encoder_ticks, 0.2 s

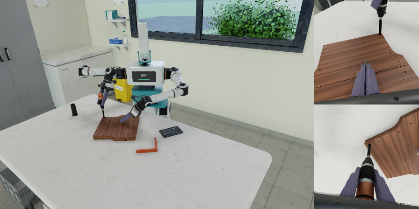R joints 112 56 -91 126 -102 102 -84, 461 -282 158, 46 -27 -84, 50 86 0, 36. L joints 85 20 -90 77 -60 48 -48, 527 -106 55, -1 -77 -64, -100 1 1, 2. Torso joints 198. Base. Camera 1914 384 875, -89 -14 -44, -14 99 -4
3322,2683,1016,3478,885,3208,1090,36,3014,2278,1028,2920,1370,2600,1503,2,198,0,0,2048

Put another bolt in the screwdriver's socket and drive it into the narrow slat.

3318,2686,1012,3480,881,3203,1091,0,3003,2276,1025,2915,1366,2594,1495,0,198,0,0,2048
